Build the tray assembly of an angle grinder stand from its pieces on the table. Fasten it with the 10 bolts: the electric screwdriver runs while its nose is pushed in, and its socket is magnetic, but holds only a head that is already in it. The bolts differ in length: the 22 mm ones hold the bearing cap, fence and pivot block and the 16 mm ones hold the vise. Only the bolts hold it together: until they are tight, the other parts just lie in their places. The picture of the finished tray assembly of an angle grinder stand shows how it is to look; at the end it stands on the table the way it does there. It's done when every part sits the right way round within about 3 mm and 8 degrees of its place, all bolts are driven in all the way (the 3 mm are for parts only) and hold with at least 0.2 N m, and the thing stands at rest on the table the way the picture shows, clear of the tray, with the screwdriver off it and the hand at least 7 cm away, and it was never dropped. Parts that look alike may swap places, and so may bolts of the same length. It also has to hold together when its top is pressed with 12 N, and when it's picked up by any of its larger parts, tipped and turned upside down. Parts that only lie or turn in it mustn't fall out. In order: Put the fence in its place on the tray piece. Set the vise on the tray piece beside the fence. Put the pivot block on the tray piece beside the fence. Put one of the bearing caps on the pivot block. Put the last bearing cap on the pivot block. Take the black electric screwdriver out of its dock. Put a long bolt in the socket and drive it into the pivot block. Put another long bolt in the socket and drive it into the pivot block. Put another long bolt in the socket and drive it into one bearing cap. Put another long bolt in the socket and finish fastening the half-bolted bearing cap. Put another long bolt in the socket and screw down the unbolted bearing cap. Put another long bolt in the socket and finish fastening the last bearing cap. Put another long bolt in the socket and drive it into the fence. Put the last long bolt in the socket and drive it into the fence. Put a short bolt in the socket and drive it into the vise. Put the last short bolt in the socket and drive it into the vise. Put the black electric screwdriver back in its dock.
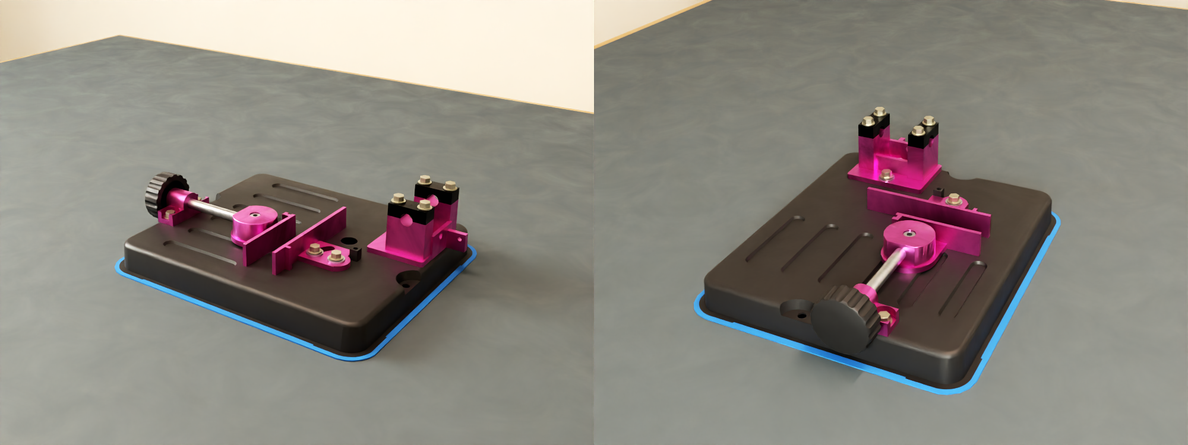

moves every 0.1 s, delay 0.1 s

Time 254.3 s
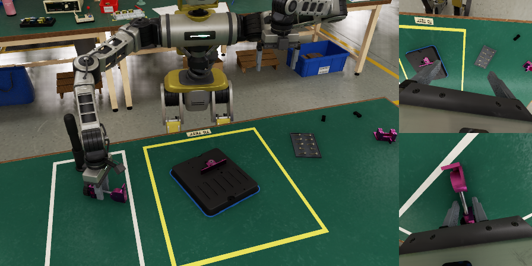C537 R422708444497600499480498402031e406630511 L566633517500600500600500510110e621596560

hold
hold
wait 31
R500499500
R500496500
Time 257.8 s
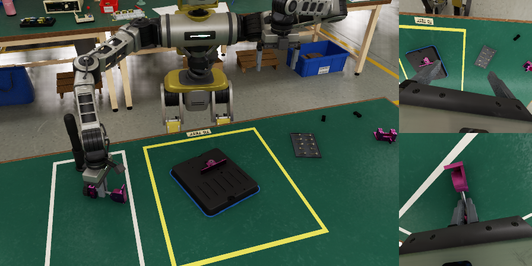C537 R422708444497600499479498402008e406630511 L566633517500600500600500510110e621596560

R500490500
R504484503501500499500
R510479506503501497500
R520478512505503495500
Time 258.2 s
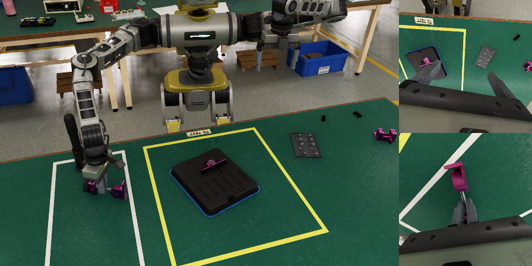C537 R423702445499600501478500402008e405627512 L566633517500600500600500510110e621596560

R530479517507504493500e499488500
R537482523510505492500 Le500500500
R542483526511506491500
R543486528512506491500e503498498
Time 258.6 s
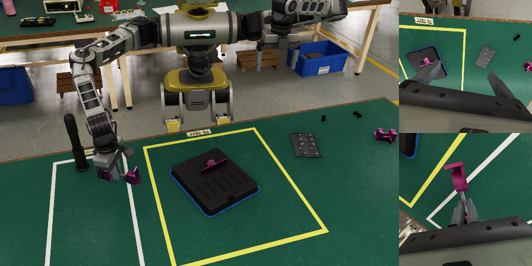C537 R439694454511599513472516405008e404625512 L566633517500600500600500510110e621596560

R543484527513506490500 L500499500e500499500
R544485529513506491500e505499497
R544484529513506491500 Le499504500
R545481527513506491500e507498496
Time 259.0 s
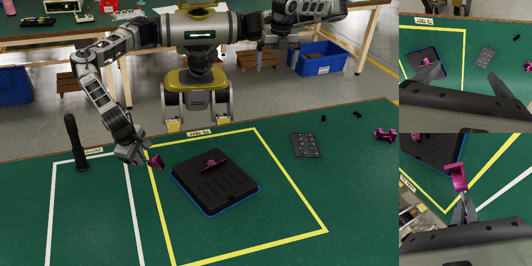C537 R458687466526592529467537413008e406624511 L566633517500600500600500510110e621595560

R544483527514505492500 Le500502500
R545482526513505492500e510500495
R544485528514505492500 Le499503500
R544483527514505492500e509504495
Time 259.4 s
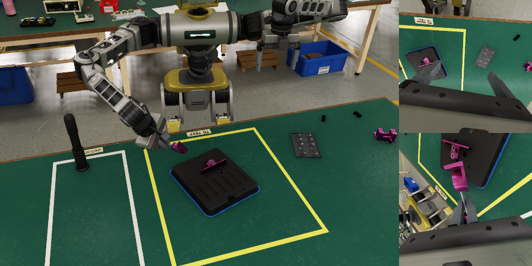C537 R477679477540581544466557425008e410626508 L566633517500600500600500510110e621595560

R543486528514505492500 Le499502500
R544483526514505492500e512505496
R543484526514504493500
R541487525514504494500
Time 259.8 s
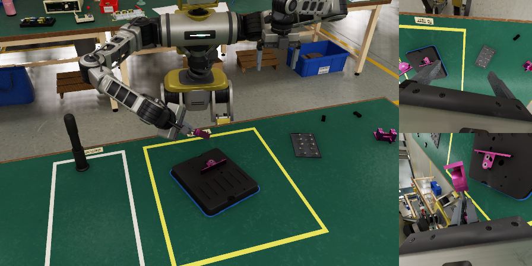C537 R496673489551565556469575442008e415628506 L566633517500600500600500510110e621594561

R538486522512504494500
R529487517509503495500
R520490513507502496500 L499500500
R510494507504501498500 L493503497498497501500
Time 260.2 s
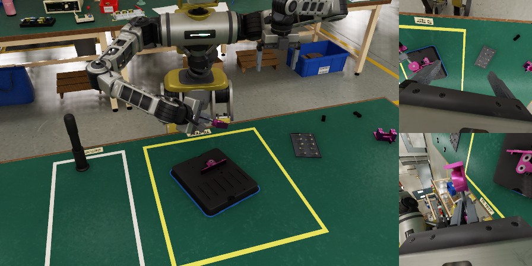C537 R510668497558552562473585455008e420632505 L566633517500600500600500510110e621595560

L485507494496494503460
R500500500 L476511490494490504460
L469514487492486506460
L463517484491484508460
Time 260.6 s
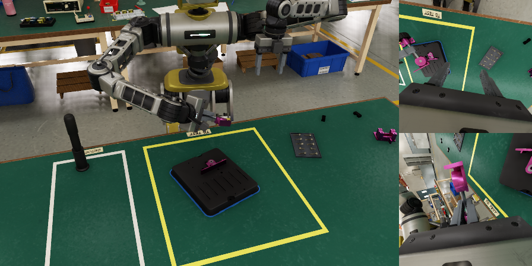C537 R511668497559551563473586456008e420632505 L556638513494599491597507524058e619594556

L459519482491483509465
L458520482491482510500
L458519482490482511500e483495479
L457518482490483512500
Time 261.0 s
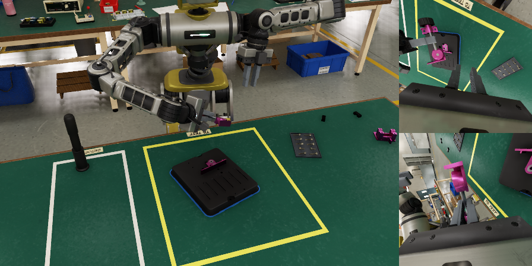C537 R511668497559551563473585456008e420632505 L538646506485596475585525546023e613592547

L456518481491483512500
L459518482493484512500
L463517484493486512500e477499475
L472513488494489510500
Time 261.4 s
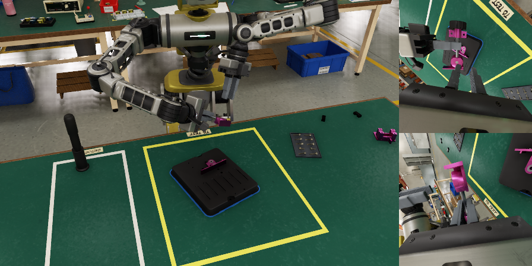C537 R511668497559551563473585456008e420633505 L521654499477589461567544560023e603591535

L480510492496492508500
L489505495498495505500
hold
hold
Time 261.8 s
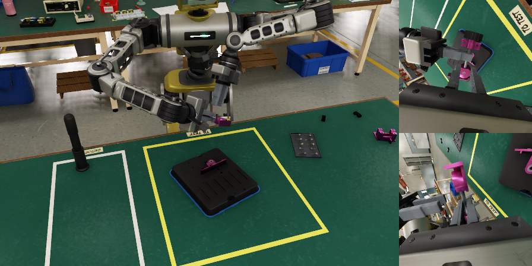C537 R511668497559551563473585456008e420633505 L515656496473586456558551563023e599592531

hold
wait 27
L499502499
L499506497
L499510495
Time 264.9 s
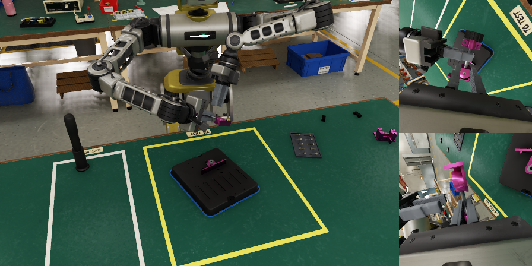C537 R511668497559551563473585456008e420633505 L515657496473586456558551563023e599593531

L498513494501500500500
L497515494
L496514494
L497512494
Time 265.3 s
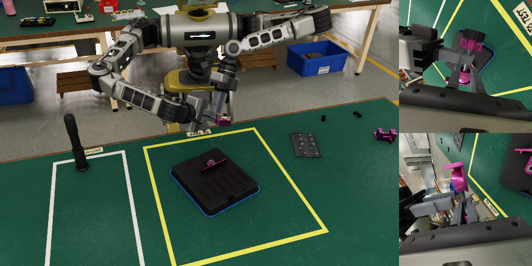C537 R511668497559551563473585456008e420633505 L514663493473586457558550564023e597596528

L497511495
L498509496
L498505497
L499503498
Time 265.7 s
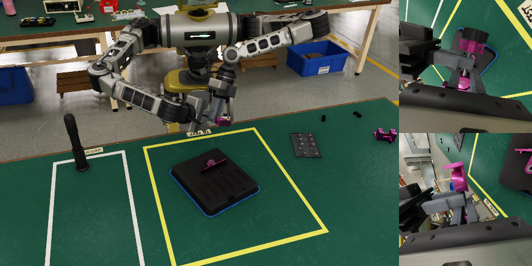C537 R511668497559551563473585456008e420633505 L513667491473586456558550564023e595598526

hold
hold
L500500501500500500477
hold
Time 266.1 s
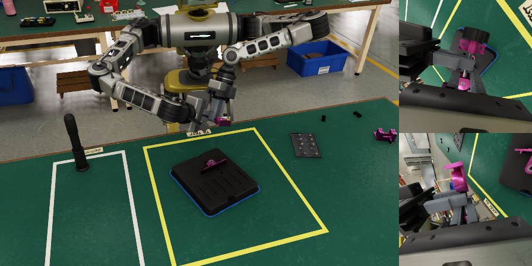C537 R511668497559551563473585456008e420633505 L512668491473586457558550564011e595599525

hold
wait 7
R500500500500500500515
hold
hold
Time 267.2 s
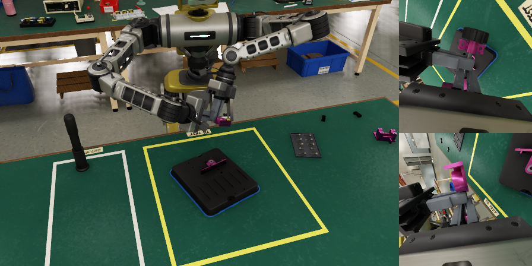C537 R511668497559551563473586456023e420633505 L513668491473586457558550564008e595599525

L499499500
hold
R498498498
R496495496e498494500
R492492491
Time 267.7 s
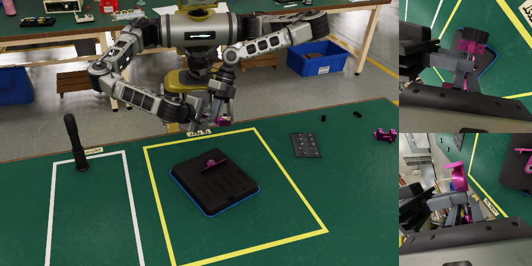C537 R510667496559551563473586456023e420632505 L512668491473586457558550564008e595598525

R488490487
R487490486
R488491489
R492495493
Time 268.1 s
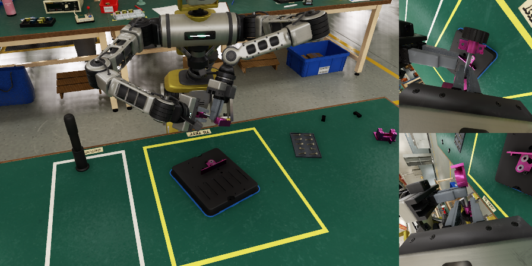C537 R504663491559551563473585456023e419629505 L512668491473586457558550564008e595598525

R497498497
hold
hold
hold
hold
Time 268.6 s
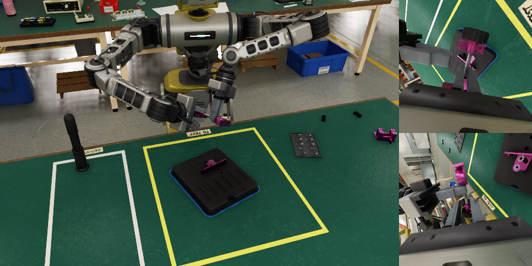C537 R504662490559551563473586456023e419629505 L512668491473586457558550564008e595598525

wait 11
R499500500 L500500500
R491500498497500502500 L501502498502496501500
R481501496494500506500 L502504495504491503500e499501499
R469501493490500510500 L503506492507485506500
R459501491486500512500 L505508489509480508500
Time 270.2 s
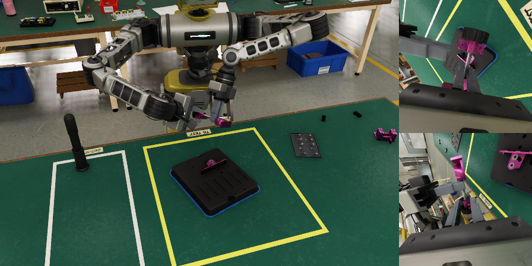C537 R498663489555558560468581451023e414626506 L513669490475587458551549571008e595600525

R452501489483500515500 L506509488511476508500
R447503488482500517500e473475515 L505510487511474508500
R445502487482500517500 L504511487511473508500
R444502486482499517500 L505511487510472508500
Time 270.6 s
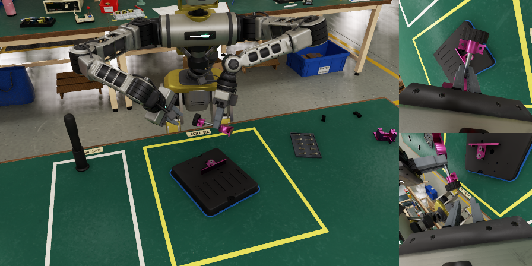C537 R477663485539582542452557433023e402616513 L515673484478591464515540590008e593603522

R444502487482499517500 L505511487510472508500
R444501487481500517500 L505510486510472507500
R447500488482500516500 L505511487510472506500
R452498488485500515500 L505511487509472506500e492506495
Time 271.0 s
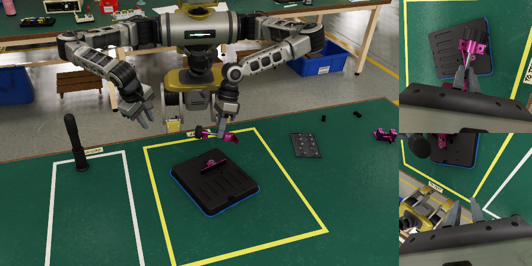C537 R452664479516597517442523422023e391612523 L517678478483594470472524593008e591609520

R462498490488500512500e487494516 L505510487509471506500
R472499493491499508500 L504509487509471505500
R485499496495499505500 L504509487509471504500
L504510486508471503500
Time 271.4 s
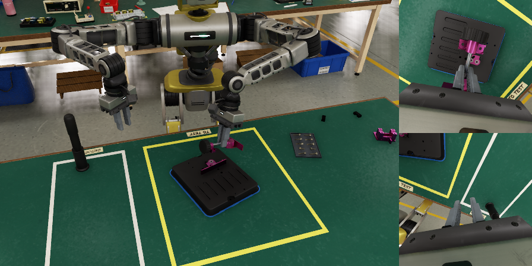C537 R437663476501600500440501420023e387610528 L519683473487597478433508574008e587612518

R500500500 L505511486508471503500
L505511487507471503500
L505511487507470502500
L505510486507470501500
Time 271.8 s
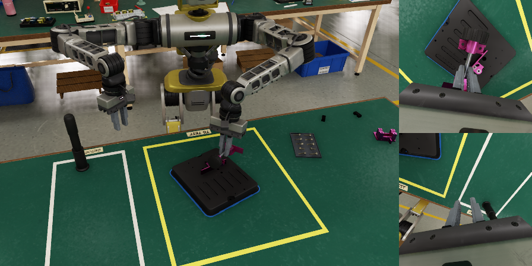C537 R437663476500600500440500420023e387610528 L521688467491598485408497538008e582616515

L505511486506470501500
L505511486506470500500
L505511486506470500500
L505510486505471499500
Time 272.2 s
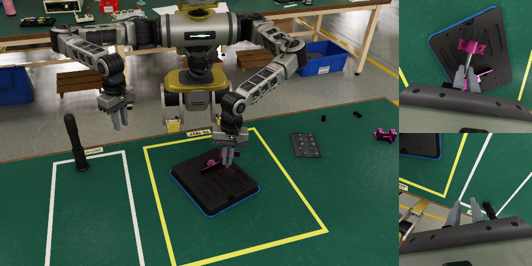C537 R437663476500600500440500420023e387610528 L523693461496600492400495493008e575620513

L505510487505472499500
L504508488504474499500
L503506491503480498500
L502504494502486498500
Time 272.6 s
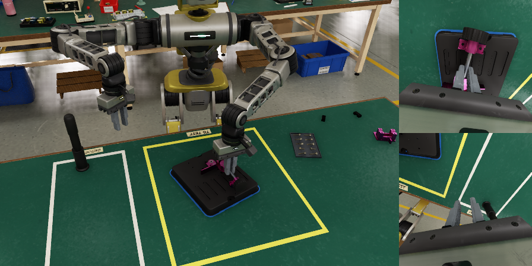C537 R437663476500600500440500420023e387610528 L525697455499600498411498454008e568624511

L501502497501492499500
L500501499500497500500
hold
hold
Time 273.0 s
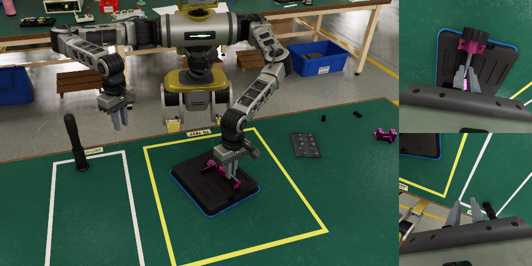C537 R437663476500600500440500420023e387610528 L525698454500600500417500445008e566625511

hold
hold
hold
hold
hold
hold
hold
hold
hold
hold
hold
hold
L500499500
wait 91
L500501500
L501505500500500499500
L501508500501500499500
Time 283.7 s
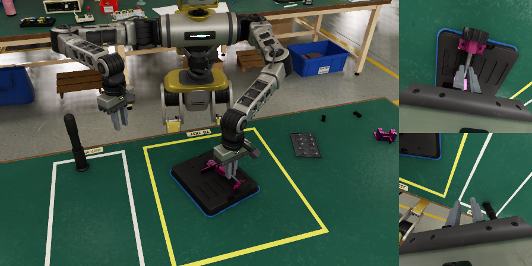C537 R437663476500600500440500420023e387610528 L525699454501600500416500445008e566625511

L500510500501500499500
L500509500
L499507500
L499504499
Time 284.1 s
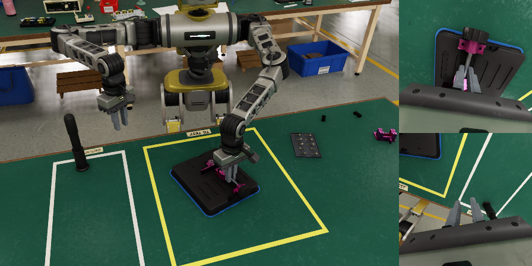C537 R437663476500600500440500420023e387610528 L525703454501600501416502445008e564628511

L500503500
L500503500
hold
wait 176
L500501499500500500514
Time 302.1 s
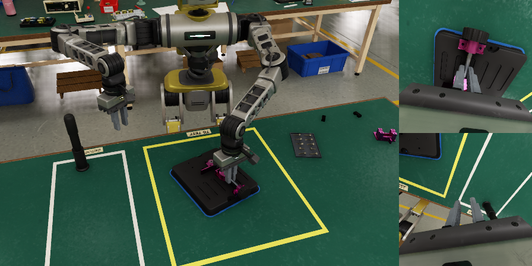C537 R437663476500600500440500420023e387610528 L525703454502600501416502445008e564628511

L500501499500500500511
hold
hold
L500498500
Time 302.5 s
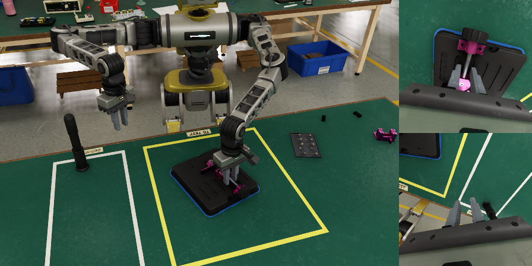C537 R437663476500600500440500420023e387610528 L525704454502600501416502445022e563628511

L500494500
L502489501500499500500
L507486503499497500500e512486501
Re500500500 L514486506499494500500
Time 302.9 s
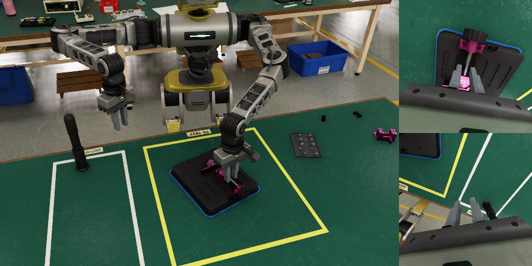C537 R437663476500600500440500420023e387610528 L527699454502600500418502444019e566625511

L524488512499489500500
L533493517499485501500e541485511
Re500499500 L541494518498482501500
L545498519498480501500e545488519
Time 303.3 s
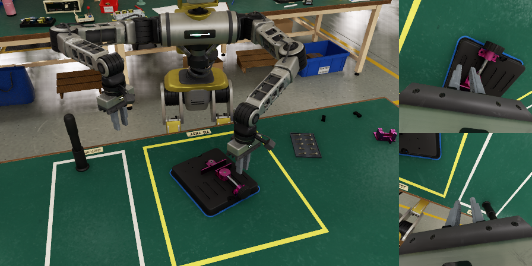C537 R437663476500600500440500420023e387609528 L540695460501600498431499428019e583619515

Re500504501 L546500520498479501500
L546497519497479501518e541490525
Re500504501 L547501523498479501500
L547498522498479501500e536492531
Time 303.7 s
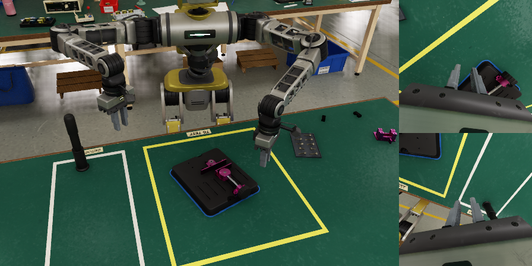C537 R437663476500600500440500420023e387609528 L560695469500600494457494410037e602616526

L547502524499479502500
L546498523498479502500
L548501524498479502500
L548501522498480502500
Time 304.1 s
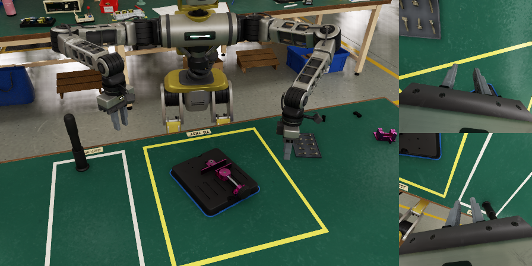C537 R437663476500600500440500420023e387610528 L581695479499600491488491401037e616615542

L547500521499480502500
L546500521499479502500
L545501521498479503500
L546502520498480503500e513503536
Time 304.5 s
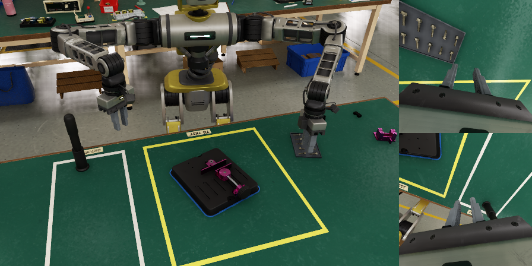C537 R437663476500600500440500420023e387610528 L601695488499599488519488403037e625617559

L546501520498480503500
L546501520498479503500
L546501521498479503500
L546500522498479503500
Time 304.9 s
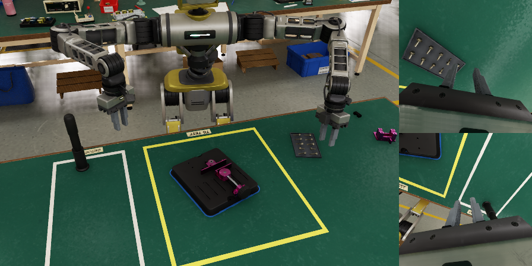C537 R437663476500600500440500420023e387609528 L622696496498599484549487414037e629619574

L546499522499480504500
L546498522499480504500
L547499523498479504500
L547500523498479504500
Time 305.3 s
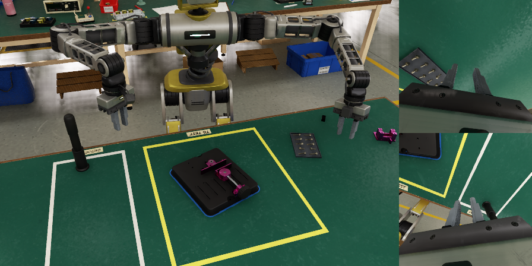C537 R437663476500600500440500420023e387609528 L642695506497598481574489433037e630621585

L546500523498480504500e499506514
L546501522498480504500
L545500521498480505500
L544500520499480505500
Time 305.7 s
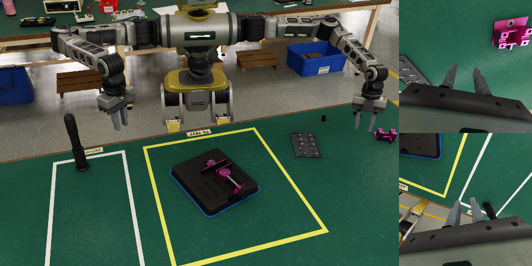C537 R437663476500600500440500420023e387610528 L662695516497597477591494459037e630623589

L541500519499481504500
L537500517499484503500
L530500513499487503500
L520500508499491502500
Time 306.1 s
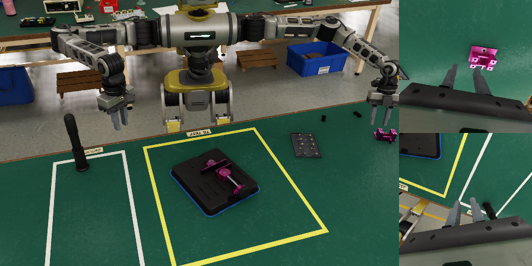C537 R437663476500600500440500420023e387610528 L678695523496597475598499483037e630623585

L510500504500496501500
hold
hold
hold
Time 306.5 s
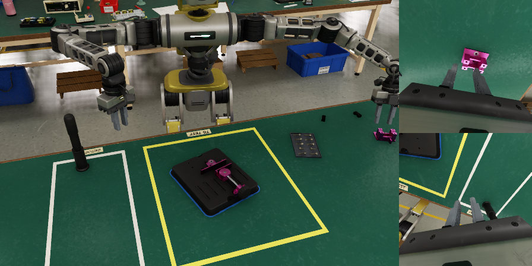C537 R437663476500600500440500420023e387610528 L681695524496597475599500486037e630623583

hold
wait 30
L500502499
L500506498
L500511496
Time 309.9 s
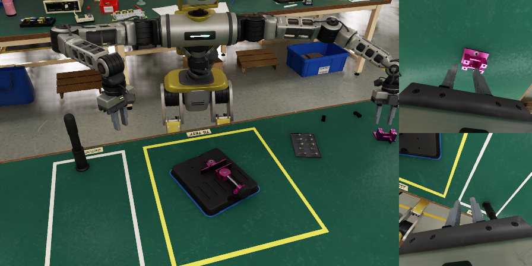C537 R437663476500600500440500420023e387610528 L681696523496597475599500486037e630623582

L500516495
L500519495
L500519495
L500516496
